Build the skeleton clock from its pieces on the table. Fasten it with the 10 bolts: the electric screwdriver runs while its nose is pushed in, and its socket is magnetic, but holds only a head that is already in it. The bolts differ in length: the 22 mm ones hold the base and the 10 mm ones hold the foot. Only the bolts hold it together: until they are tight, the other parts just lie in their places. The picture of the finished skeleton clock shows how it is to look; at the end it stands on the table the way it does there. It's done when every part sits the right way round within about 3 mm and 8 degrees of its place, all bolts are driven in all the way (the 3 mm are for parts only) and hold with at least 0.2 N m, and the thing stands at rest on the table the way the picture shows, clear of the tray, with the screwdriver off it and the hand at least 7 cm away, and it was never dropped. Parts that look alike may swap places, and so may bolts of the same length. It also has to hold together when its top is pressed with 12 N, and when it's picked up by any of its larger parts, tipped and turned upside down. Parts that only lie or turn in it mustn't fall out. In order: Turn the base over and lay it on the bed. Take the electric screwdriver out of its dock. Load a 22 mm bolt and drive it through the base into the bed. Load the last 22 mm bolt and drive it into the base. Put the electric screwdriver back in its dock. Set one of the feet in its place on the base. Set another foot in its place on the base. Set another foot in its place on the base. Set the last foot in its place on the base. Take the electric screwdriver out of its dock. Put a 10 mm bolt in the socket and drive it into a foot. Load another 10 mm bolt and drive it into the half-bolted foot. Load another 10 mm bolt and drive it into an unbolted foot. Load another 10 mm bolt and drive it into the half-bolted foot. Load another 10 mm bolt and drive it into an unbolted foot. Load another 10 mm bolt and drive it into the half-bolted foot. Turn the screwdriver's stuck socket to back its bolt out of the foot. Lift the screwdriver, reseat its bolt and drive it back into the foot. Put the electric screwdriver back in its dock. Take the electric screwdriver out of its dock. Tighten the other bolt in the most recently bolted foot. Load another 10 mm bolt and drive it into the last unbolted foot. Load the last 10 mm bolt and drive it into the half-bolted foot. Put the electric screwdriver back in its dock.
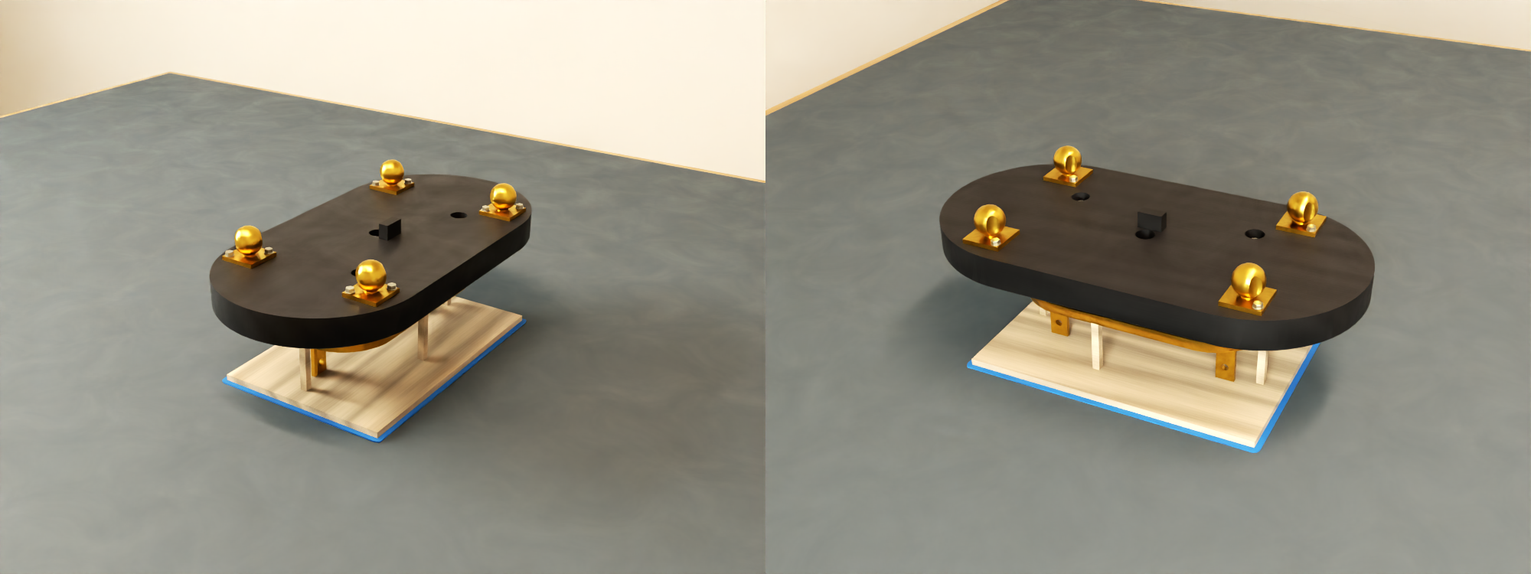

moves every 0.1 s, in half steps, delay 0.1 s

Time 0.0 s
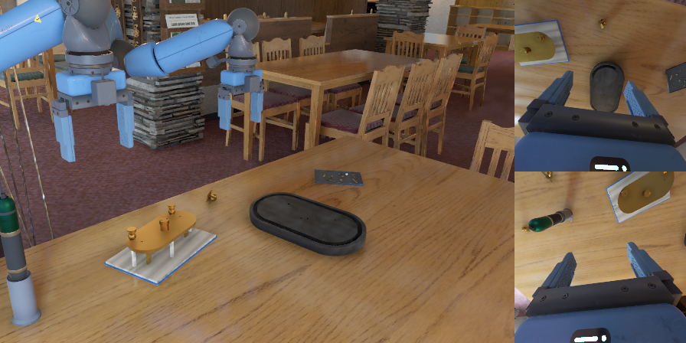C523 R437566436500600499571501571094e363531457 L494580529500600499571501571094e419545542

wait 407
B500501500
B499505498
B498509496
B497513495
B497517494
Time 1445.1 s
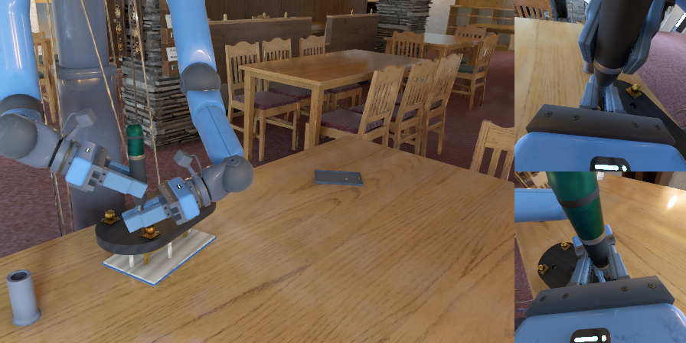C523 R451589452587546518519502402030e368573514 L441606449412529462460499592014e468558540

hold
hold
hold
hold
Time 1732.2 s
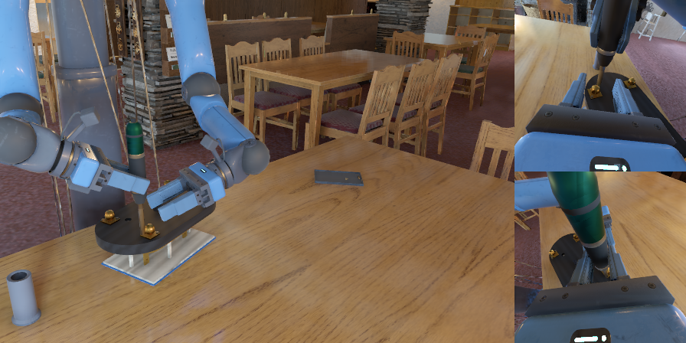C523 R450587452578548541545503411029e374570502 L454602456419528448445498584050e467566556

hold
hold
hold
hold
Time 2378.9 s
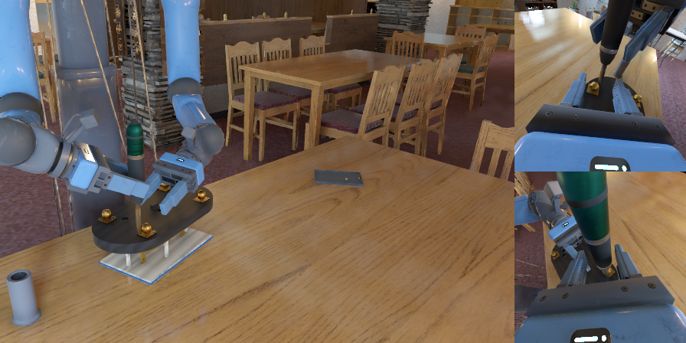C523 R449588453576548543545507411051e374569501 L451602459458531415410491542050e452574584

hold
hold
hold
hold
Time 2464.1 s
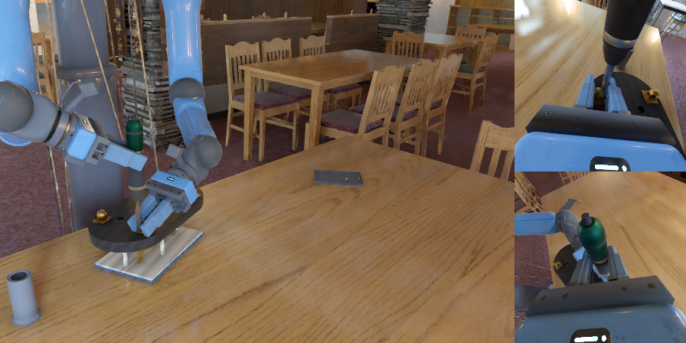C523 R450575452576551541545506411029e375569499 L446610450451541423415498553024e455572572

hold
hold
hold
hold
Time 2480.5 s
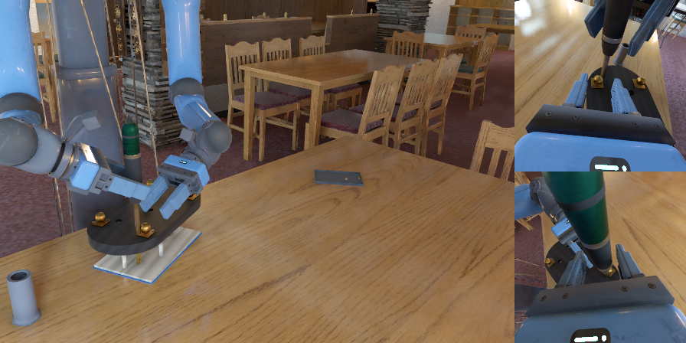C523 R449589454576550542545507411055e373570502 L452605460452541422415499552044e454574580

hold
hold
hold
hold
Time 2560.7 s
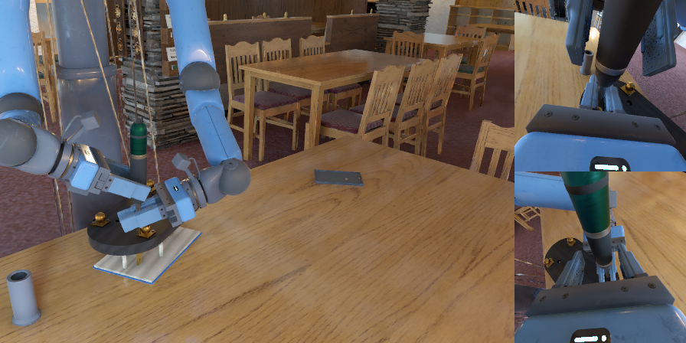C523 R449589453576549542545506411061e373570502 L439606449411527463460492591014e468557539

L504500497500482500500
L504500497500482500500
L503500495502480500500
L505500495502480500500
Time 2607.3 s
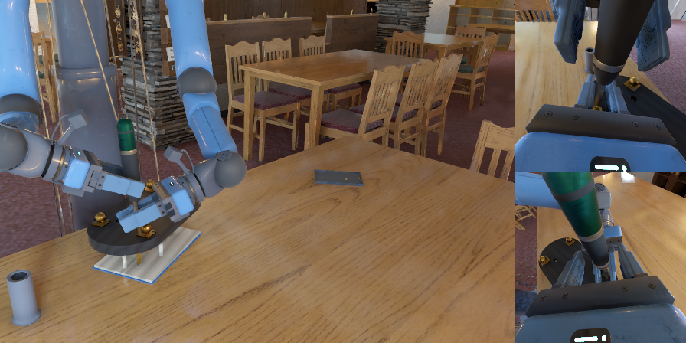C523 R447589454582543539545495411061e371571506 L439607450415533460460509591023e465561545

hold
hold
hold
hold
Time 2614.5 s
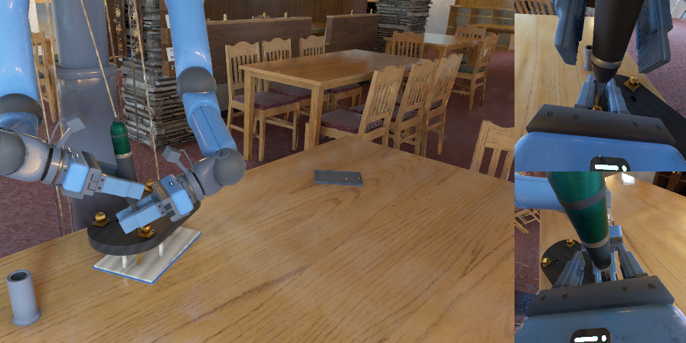C523 R447589453582541540545498411061e371571505 L439607449415537462460504592023e465561544

hold
hold
hold
hold
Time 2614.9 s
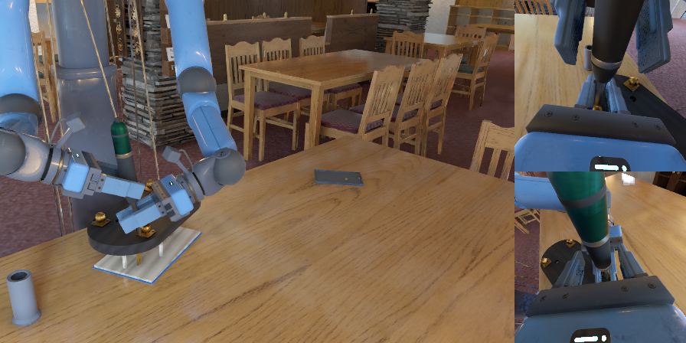C523 R447589453582541540545498411061e371571505 L439607449415537462460504592023e465561544

hold
hold
hold
hold
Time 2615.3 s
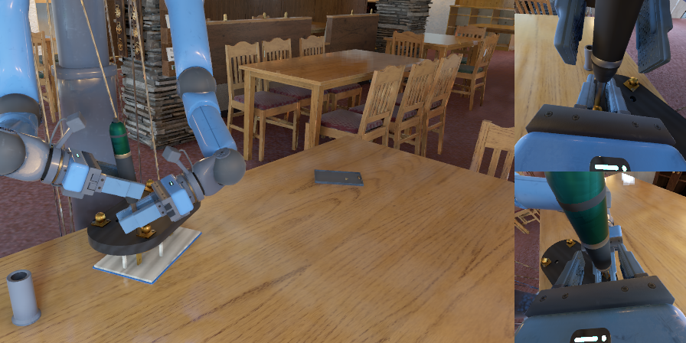C523 R447589453582541540545498411061e371571505 L439607449415537462460504592023e465561544

hold
hold
hold
hold
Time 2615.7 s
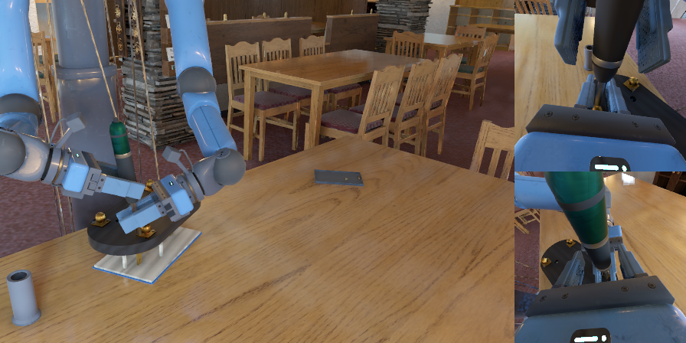C523 R447589453582541540545498411061e371571505 L439607449415537462460504592023e465561544

hold
hold
hold
hold
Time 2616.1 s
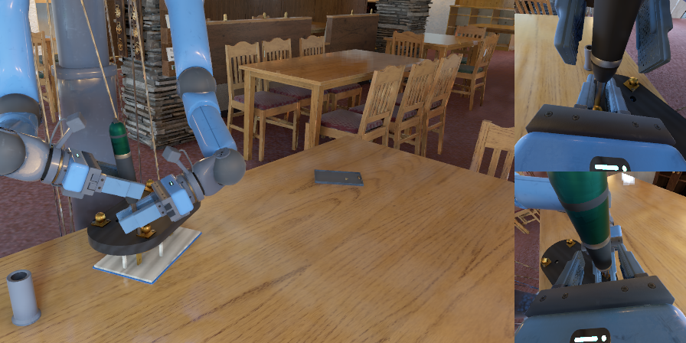C523 R447589453582541540545498411061e371571505 L439607449415537462460504592023e465561544

hold
hold
hold
hold
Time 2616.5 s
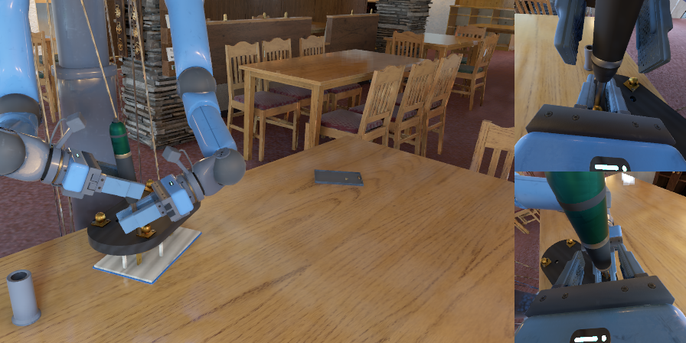C523 R447589453582541540545498411061e371571505 L439607449415537462460504592023e465561544

hold
hold
hold
L500498500502500500500
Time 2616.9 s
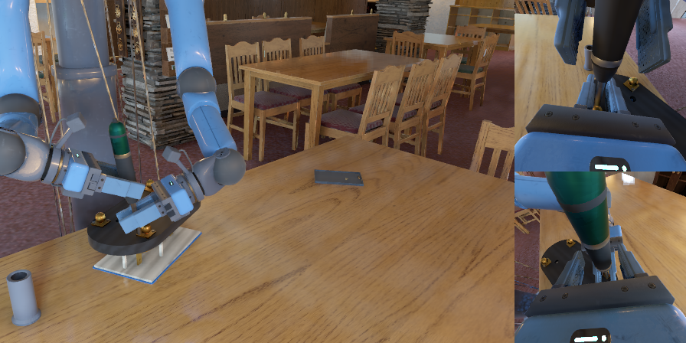C523 R447589453582541540545498411061e371571505 L439607449415537462460504592023e465561544

L500500500506500499500
L500500498506500497500
hold
L500498500502500500500
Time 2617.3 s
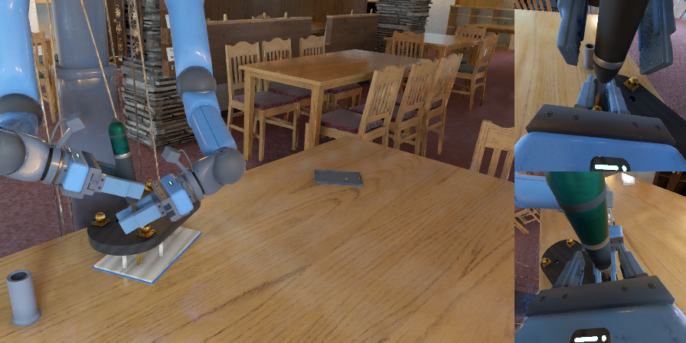C523 R447589453582541540545498411061e371571505 L439607449416538463460502592023e465560544

hold
L500500500500500500477
R500500500
hold
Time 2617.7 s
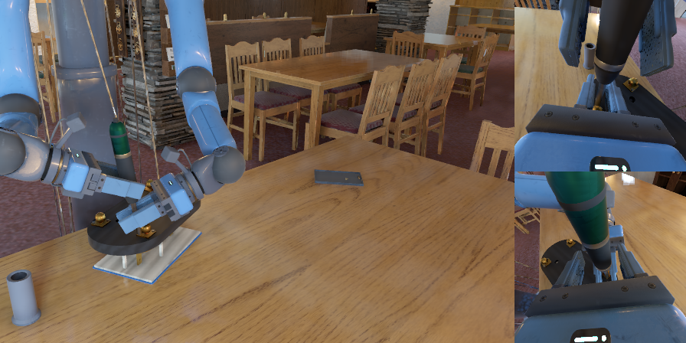C523 R447589453582541540545498411061e371571505 L439607449416539463460501592023e465560543

hold
hold
hold
hold
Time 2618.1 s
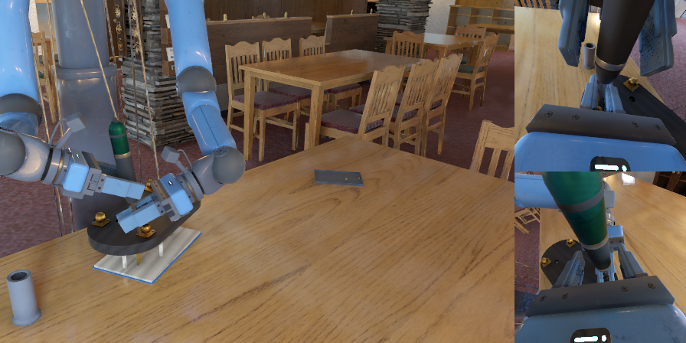C523 R447589453582541540545498411061e371571505 L439607449416539463460501592014e465560543

hold
L500498500498496500500
L500498498498488500500
L501498496498484500500
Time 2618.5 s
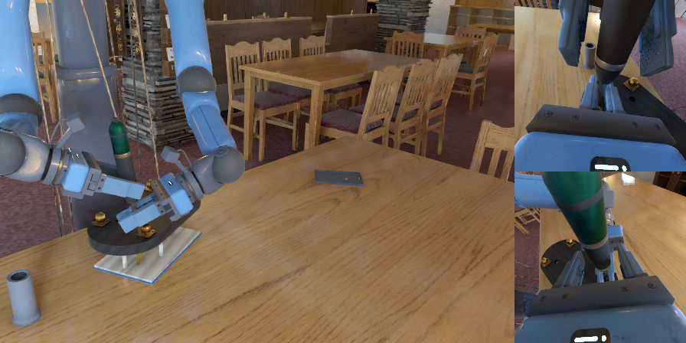C523 R447589453582541540545498411061e371571505 L439607449416539462459501591014e465561544

L501498496498482500500
L501498496500480500500
L501498496500480500500
L501498496500480500500
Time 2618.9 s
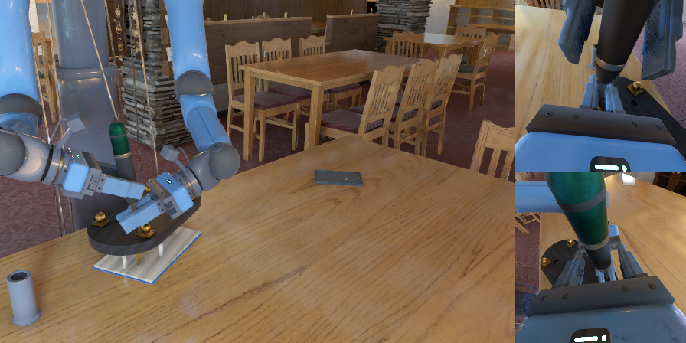C523 R447589453582541540545498411061e371571505 L439607448422539451447501585014e462565551

L503498495500480502500
L503498495500482502500
L503500495500482500500
L503500495498480500500
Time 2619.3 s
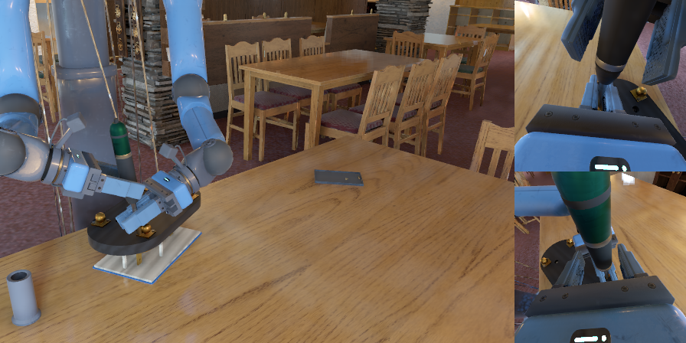C523 R447589453582541540545498411061e371571505 L440607447430539440436501577014e460568557

L503500495500480500500
L504500497500480500500
L504500497500480500500
L504500497500480502500
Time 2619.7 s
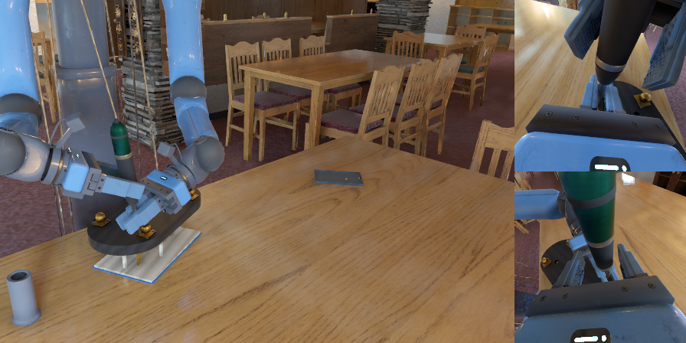C523 R447589453582541540545498411061e371571505 L441607446440539430425502566014e457570563

L506500497500482502500
L506502497500482502500
L506502497500480502500
L506502497502482502500
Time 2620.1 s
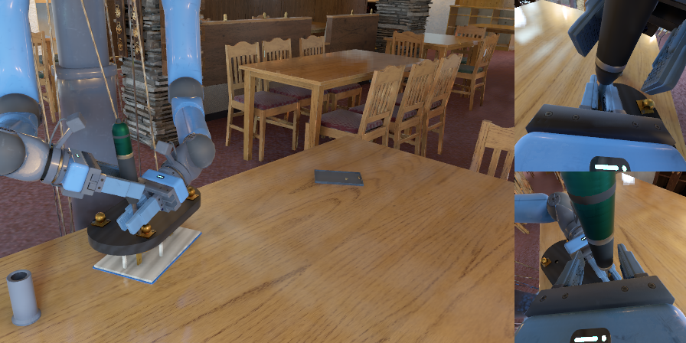C523 R447589454582541540545498411061e371571505 L442607446450538422416502555014e455572568

L506502497502482502500
L506502497500484502500
hold
hold
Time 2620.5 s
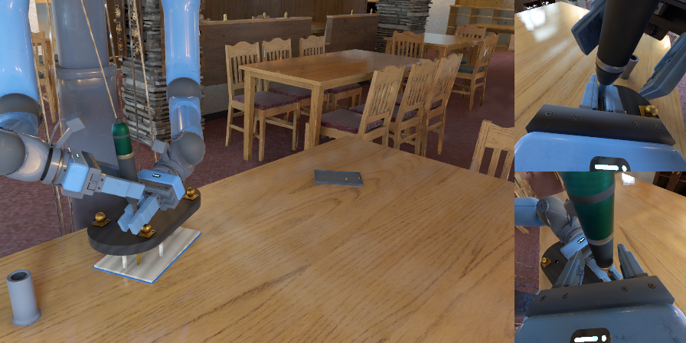C523 R447589454582541540545498411061e371571505 L443607445461538416410503543014e454572572

L502502498502498502500
hold
hold
hold
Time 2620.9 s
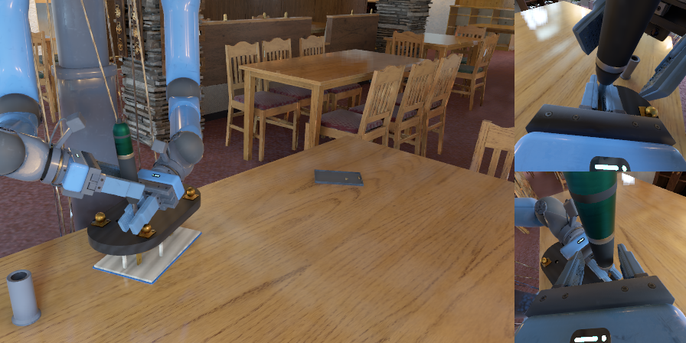C523 R447589454582541540545498411061e371571505 L443607445462539416409503542014e453573572

L500500498501500504515
L500500498501500504509
R502500498502500500500
R501500496
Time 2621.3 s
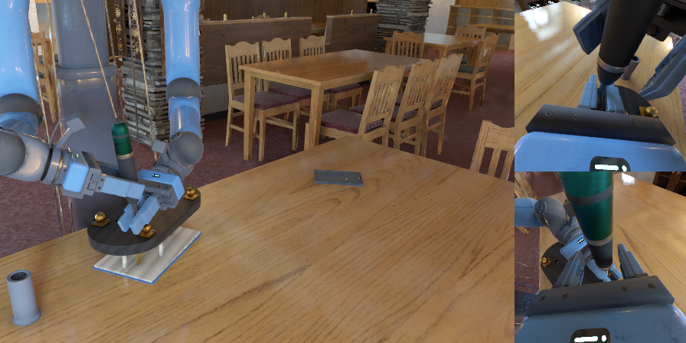C523 R447589453582541540545498411061e371571505 L443607445462539416409502542024e453573572

R500500498502500500500 L500500502500502500500
R498500500 L496500503500514500500
R498500500502500500500 L493500505500526502500
R500500498 L493500505500530502500
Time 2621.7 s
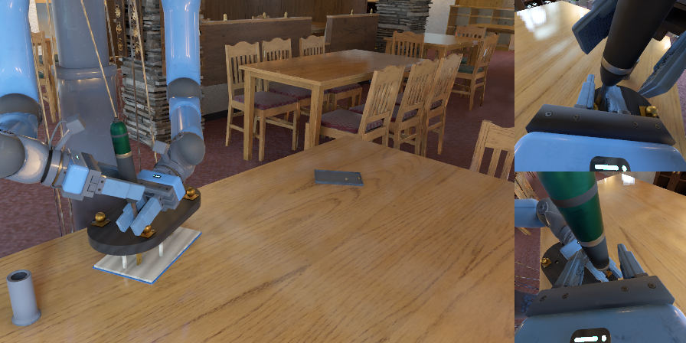C523 R447589453582540541545499411061e371571504 L443607445459539418411502546023e454572571

L492498503500532500500
L493498505500532500500
L493498507502532500500
L493500509502532500500
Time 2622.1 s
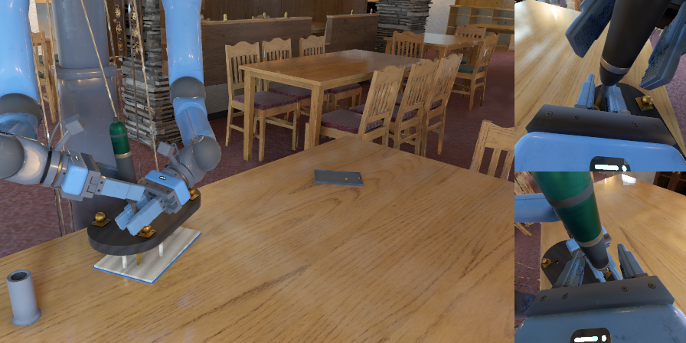C523 R447589453582540541545500411061e371570503 L441607446440538429424502565023e457570564

L493500507500532500500
L495500507500532500500
L495500507500532500500
L495500507502532500500
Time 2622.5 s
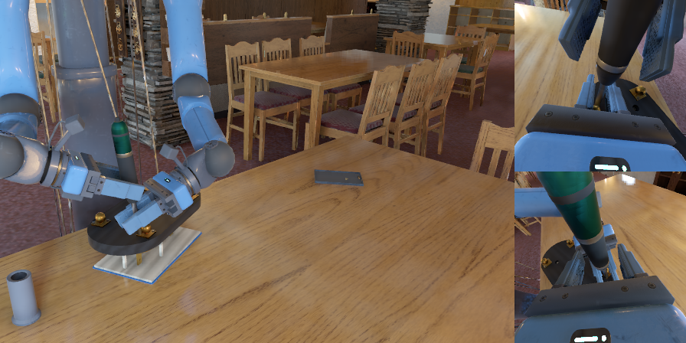C523 R447589453582540541545500411061e371570504 L440607448425538446442502581023e461566554

L495500507502532500500
L497498507500520500500
hold
L500500502502502498500
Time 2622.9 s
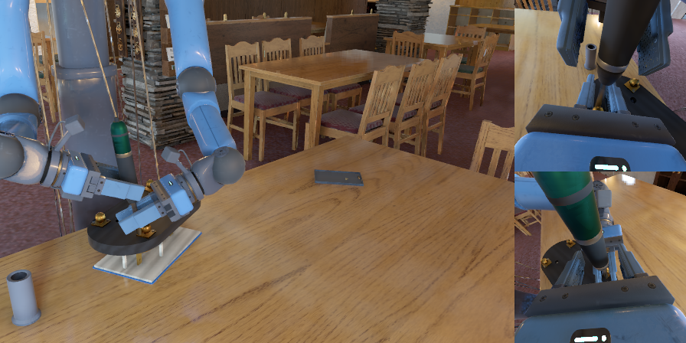C523 R447589453582540541545500411061e371570504 L439607449416538462460502592023e465560543

hold
L500500500500500500500
hold
hold
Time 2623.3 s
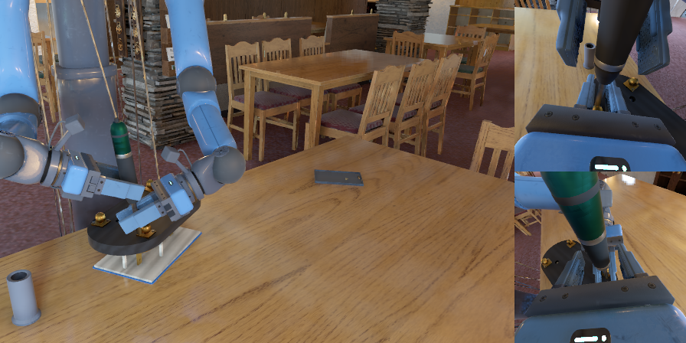C523 R447589453582540541545500411061e371570504 L439607449416539463461501592023e465560543

hold
L498498500
hold
hold
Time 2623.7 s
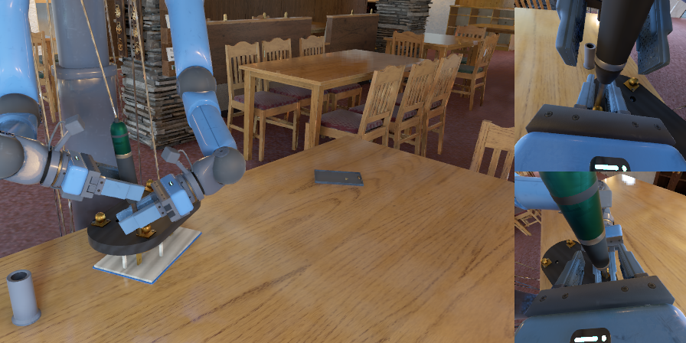C523 R447589453582540541545500411061e371570503 L439607449416539463460501592023e465560543

hold
hold
hold
hold
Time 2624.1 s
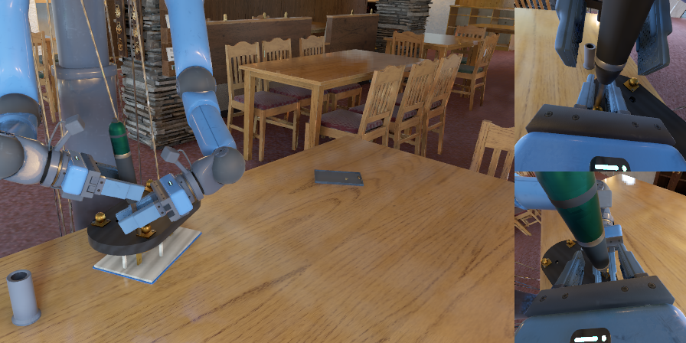C523 R447589453582540541545500411061e371570503 L439607449416539463460501592023e465560543

hold
hold
hold
hold
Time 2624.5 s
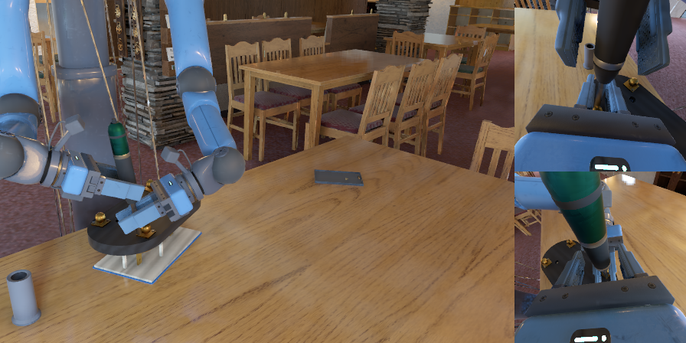C523 R447589453582540541545500411061e371570503 L439607449416539463460501592023e465560543

hold
hold
hold
hold
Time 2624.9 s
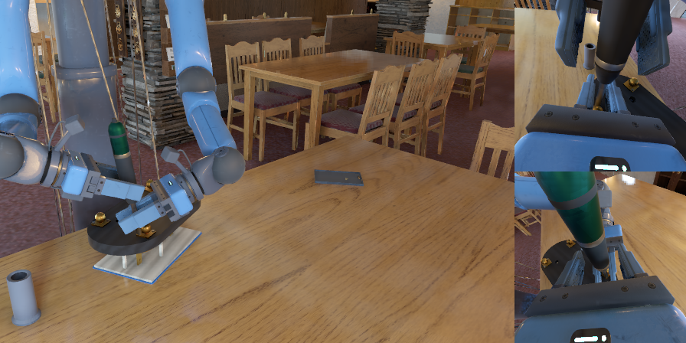C523 R447589453582540541545500411061e371570504 L439607449416539463460501592023e465560543

hold
hold
hold
hold
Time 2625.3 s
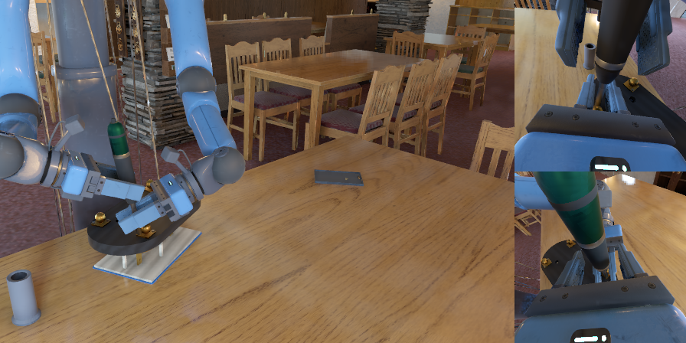C523 R447589453582540541545500411061e371570504 L439607449416539463460501592023e465560543

hold
hold
hold
hold
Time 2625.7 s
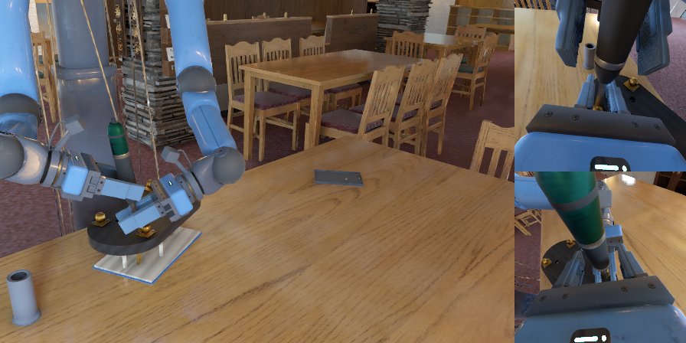C523 R447589453582540541545500411061e371570504 L439607449416539463460501592023e465560543

hold
hold
hold
hold
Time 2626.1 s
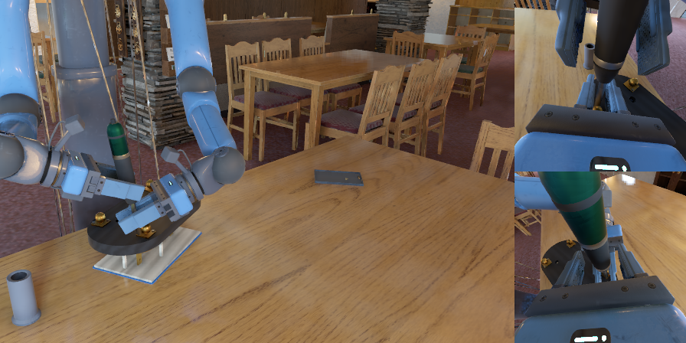C523 R447589453582540541545500411061e371570504 L439607449416539463460501592023e465560543

hold
hold
hold
L500500500500500500503
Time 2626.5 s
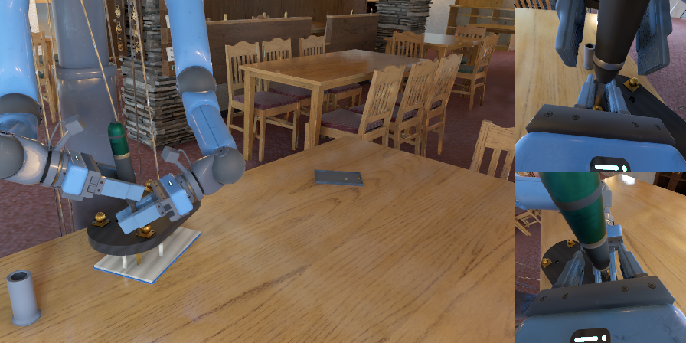C523 R447589453582540541545500411061e371570504 L439607449416539463460501592023e465560543

L500500500502500498500
L500500500502500498477
L498500500502500500500
hold
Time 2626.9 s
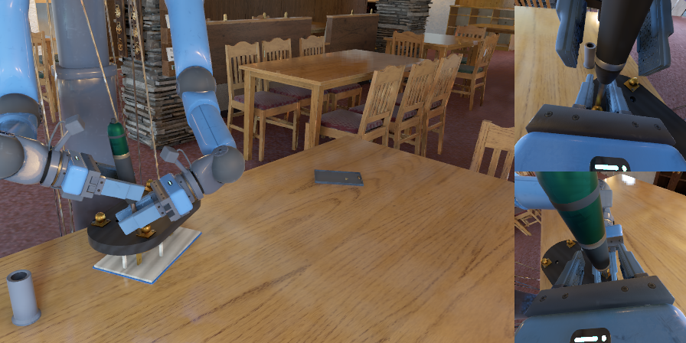C523 R447589453582540541545500411061e371570504 L439607449416540463461501592026e465560543

hold
hold
hold
hold
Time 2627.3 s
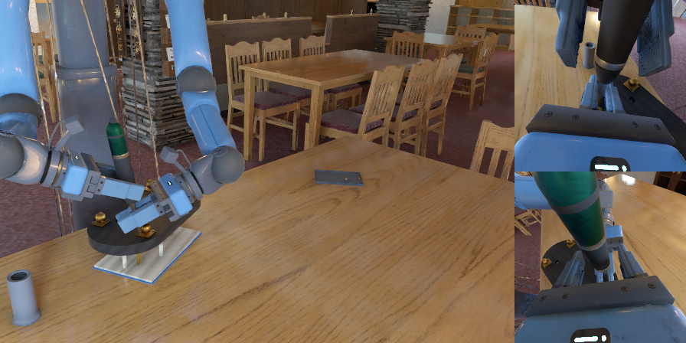C523 R447589453582540541545500411061e371570504 L439607449416540464460500592014e465560543

hold
L500500500498496498500
L502500498500490498500
L503500495500484500500
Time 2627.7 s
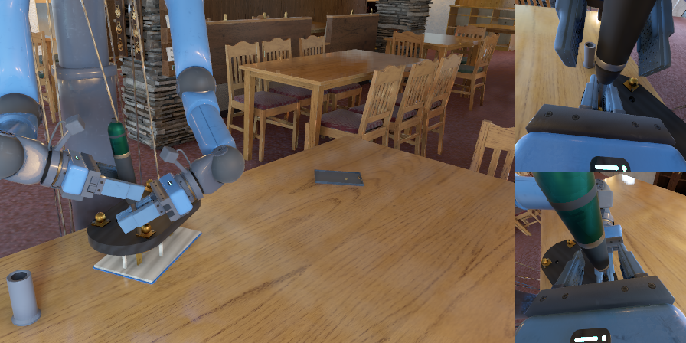C523 R447589453582540541545500411061e371570504 L439607449416540463459501591014e465561544

L503500495500480500500
L503500495500480500500
L503500495500480500500
L503500495500480502500
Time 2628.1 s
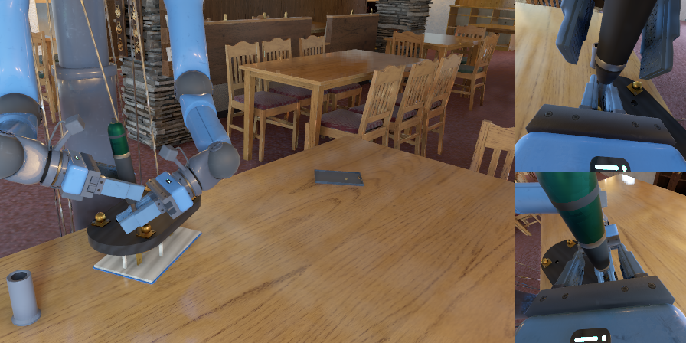C523 R447589453582540541545500411061e371570503 L439607448422540452448501585014e462565550

L503500495500480502500
L503500495500480500500
L503500495500482502500
L503500495502482502500
